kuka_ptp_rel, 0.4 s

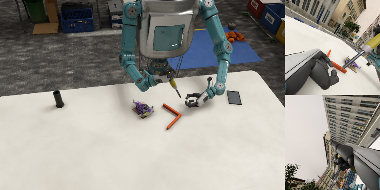R joints 29 10 -12 84 134 -59 -1, 505 -65 1041, -36 81 47, 93 27 25, 0, tips 67 94 80, 22 36 67, 5 33 57. L joints 57 20 -64 51 136 -47 -16, 555 7 812, -42 -86 -30, -91 41 9, 4, tips 18 -34 107, 18 -60 108, 6 -44 72. Torso joints 261. Base. Camera 1457 -477 1876, -67 16 -72, 20 98 4

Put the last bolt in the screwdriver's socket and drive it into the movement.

R: PTP_REL {A1 7.00, A2 8.45, A3 -0.28, A4 -4.09, A5 -0.81, A6 -5.97, A7 6.93}
L: PTP_REL {A1 3.47, A2 -0.49, A3 -2.27, A4 4.57, A5 -8.09, A6 9.82, A7 -1.74}
L: GRIP(3.1)
L: SET_middle({middle_x 0.2, middle_y 1.2, middle_z 0.4})
